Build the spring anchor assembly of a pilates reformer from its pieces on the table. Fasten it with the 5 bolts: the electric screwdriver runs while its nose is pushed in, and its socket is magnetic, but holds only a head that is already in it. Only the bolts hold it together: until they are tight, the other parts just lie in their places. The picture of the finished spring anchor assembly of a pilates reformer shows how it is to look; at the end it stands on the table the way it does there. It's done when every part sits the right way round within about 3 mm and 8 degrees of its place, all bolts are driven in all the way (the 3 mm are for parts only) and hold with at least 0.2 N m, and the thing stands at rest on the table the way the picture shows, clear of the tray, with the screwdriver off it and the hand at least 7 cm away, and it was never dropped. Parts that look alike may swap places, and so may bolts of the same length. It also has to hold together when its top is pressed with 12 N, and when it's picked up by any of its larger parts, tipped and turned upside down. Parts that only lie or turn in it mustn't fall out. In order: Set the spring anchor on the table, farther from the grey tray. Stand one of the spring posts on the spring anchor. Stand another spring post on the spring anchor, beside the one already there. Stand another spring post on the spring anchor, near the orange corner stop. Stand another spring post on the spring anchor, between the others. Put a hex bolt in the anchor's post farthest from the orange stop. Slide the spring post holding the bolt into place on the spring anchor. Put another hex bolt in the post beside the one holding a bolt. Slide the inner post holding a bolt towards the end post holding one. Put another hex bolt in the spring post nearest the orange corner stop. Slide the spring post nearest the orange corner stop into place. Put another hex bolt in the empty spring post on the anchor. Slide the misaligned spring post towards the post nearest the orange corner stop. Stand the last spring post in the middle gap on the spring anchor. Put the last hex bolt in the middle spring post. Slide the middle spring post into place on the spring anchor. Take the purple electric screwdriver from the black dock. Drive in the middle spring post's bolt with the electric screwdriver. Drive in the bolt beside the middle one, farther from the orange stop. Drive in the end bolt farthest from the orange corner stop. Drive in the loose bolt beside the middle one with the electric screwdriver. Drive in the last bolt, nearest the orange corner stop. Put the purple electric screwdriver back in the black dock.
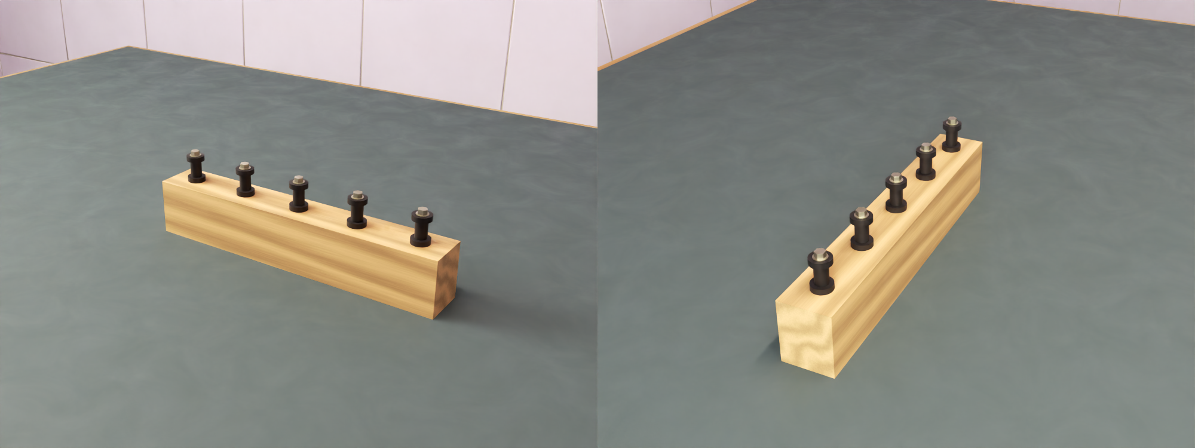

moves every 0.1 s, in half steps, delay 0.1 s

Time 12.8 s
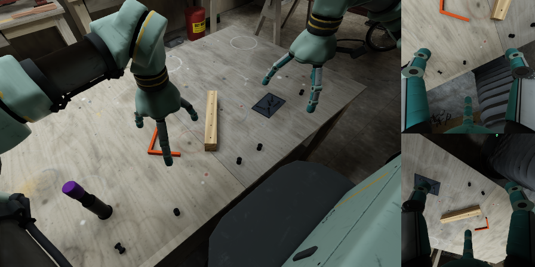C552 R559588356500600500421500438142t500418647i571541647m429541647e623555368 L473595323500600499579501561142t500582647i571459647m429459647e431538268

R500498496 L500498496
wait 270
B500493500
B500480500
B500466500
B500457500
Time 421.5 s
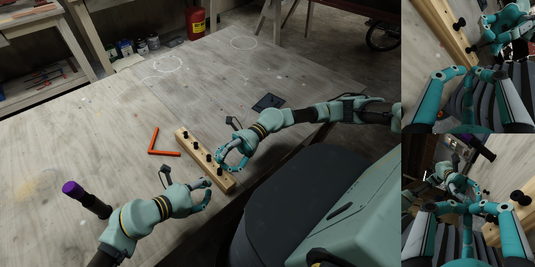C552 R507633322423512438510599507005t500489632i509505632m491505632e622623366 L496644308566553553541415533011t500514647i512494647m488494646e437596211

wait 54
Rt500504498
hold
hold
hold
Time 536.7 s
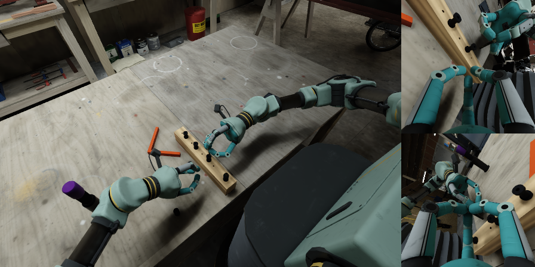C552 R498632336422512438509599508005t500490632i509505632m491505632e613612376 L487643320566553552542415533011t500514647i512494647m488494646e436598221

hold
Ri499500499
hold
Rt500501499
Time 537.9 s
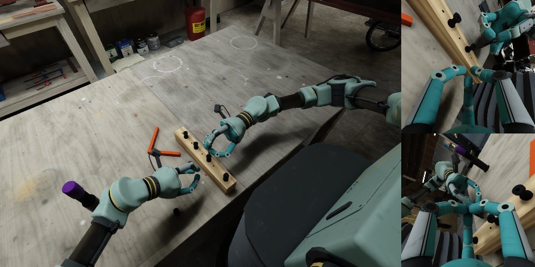C552 R498632336422512438509599508005t500490632i510505632m491505632e613612376 L487643320566553552542415533011t500514647i512494647m488494646e436598221

Ri498499499
hold
hold
hold
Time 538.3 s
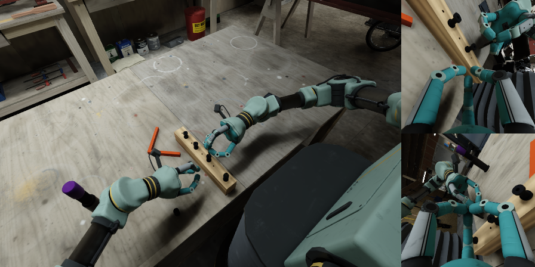C552 R498632336422512438509599508005t500490632i510505632m491505632e613612376 L487643320566553552542415533011t500514647i512494647m488494646e436598221

Rt500502499
hold
Ri499499500
hold
Rm502498498
Ri499500500
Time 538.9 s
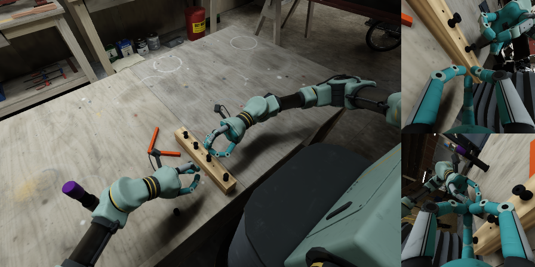C552 R498632336422512438509599508005t500490632i510505632m491505632e613612376 L487643320566553552542415533011t500514647i512494647m488494646e436598221

hold
hold
hold
Rm502499499
Rt500501500i500499500
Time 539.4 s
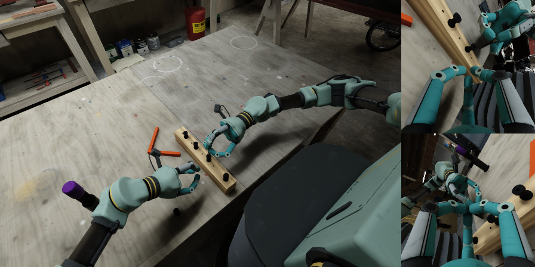C552 R498632336422512438509599508005t500490632i509506632m491505632e613612376 L487643320566553552542415533011t500514647i512494647m488494646e436598221

hold
Rm501498499
Rt500501499
Ri500501500m501499499
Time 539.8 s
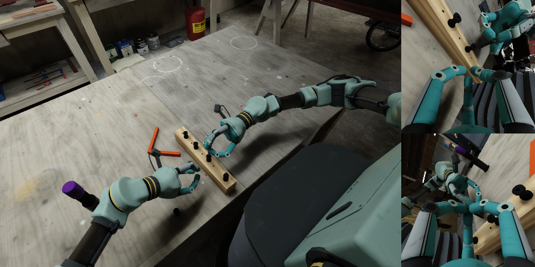C552 R498632336422512438509599508006t500489633i510505633m491505632e613612376 L487643320566553552542415533011t500514647i512494647m488494646e436598221

hold
hold
Ri500500499
Ri499499499
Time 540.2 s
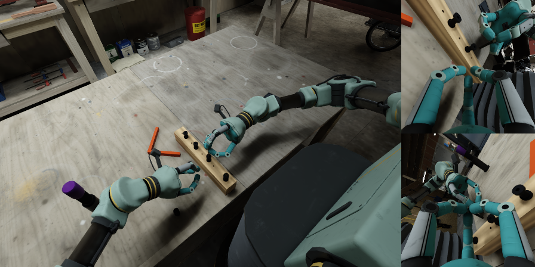C552 R498632336422512438509599508006t500489632i510506633m490505632e613612376 L487643320566553552542415533011t500514647i512494647m488494646e436598221

hold
Rt500502499i498499499m502498498
Ri498499499
hold
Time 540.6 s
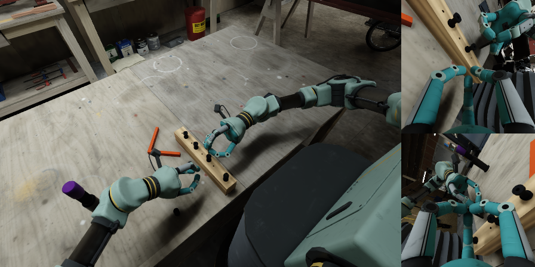C552 R498632336422512438509599508006t500489632i510506632m490505632e613612376 L487643320566553552542415533011t500514647i512494647m488494646e436598221

hold
hold
hold
Ri499499500
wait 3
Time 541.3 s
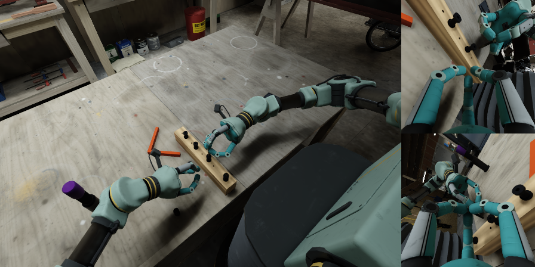C552 R498632336422512438509599508005t500490632i510505632m491505632e613612376 L487643320566553552542415533011t500514647i512494647m488494646e436598221

hold
Rm502499499
Rt500501499m501499499
hold
Ri500500499
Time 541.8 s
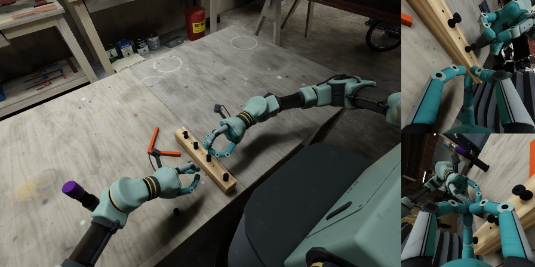C552 R498632336422512438509599508006t500490632i510505632m491505632e613612376 L487643320566553552542415533011t500514647i512494647m488494646e436598221

hold
Rm502498499
Rt500502499i498499499m502498498
Rt500503499m503497498
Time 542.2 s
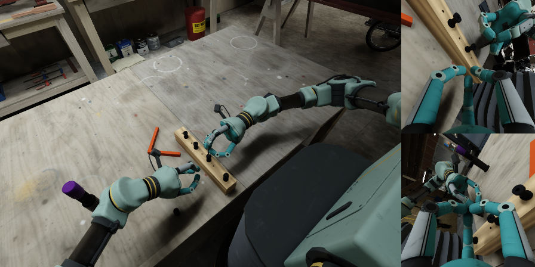C552 R498632336422512438509599508006t500490632i510506632m491505632e613612376 L487643320566553552542415533011t500514647i512494647m488494646e436598221

Ri497498499
hold
Rt500502499i497499499m502499499
Rt500501499i498499499
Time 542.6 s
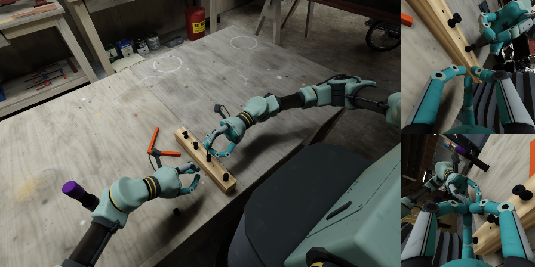C552 R498632336422512438509599508005t500490632i510506633m491504632e613612376 L487643320566553552542415533011t500514647i512494647m488494646e436598221

Ri499500499m501500499
Rt500500499
Rm501500500
hold
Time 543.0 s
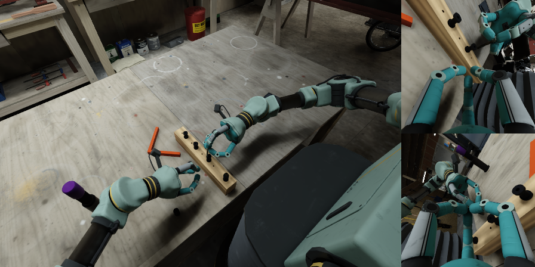C552 R498632336422512438509599508005t500490632i510506633m491505632e613612376 L487643320566553552542415533011t500514647i512494647m488494646e436598221

Ri499499499m501500500
Rt500501500i498499499m502499499
Rt500499501i500500501m499501500
Ri500500501
